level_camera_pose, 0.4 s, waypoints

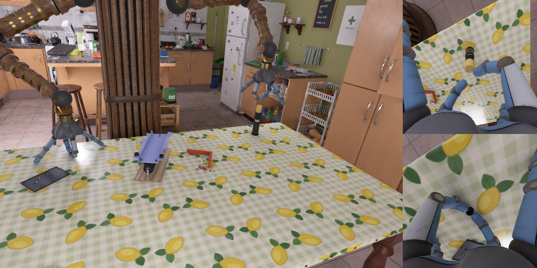R -589 634 1054, 0 100 0, 67 0 -74, 18, tips 0 -18 162, 146 0 158, 0 20 162, -146 0 157. L 377 406 1423, 0 100 0, 73 0 68, 28, tips 0 24 163, 146 0 158, 0 -24 163, -146 0 158. Base. Camera 1394, 3 42 91, 100 -6 0
R353658513500600500567500426018t500500500i500500500m500500500r500500500 L594602606500600500573500568028t500500500i500500500m500500500r500500500 B500500500

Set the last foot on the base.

R353659513500600500567500426013t500503499i497500502m500496498r502500502 L594602606500600500573500568027t500500499m500501499r500500501
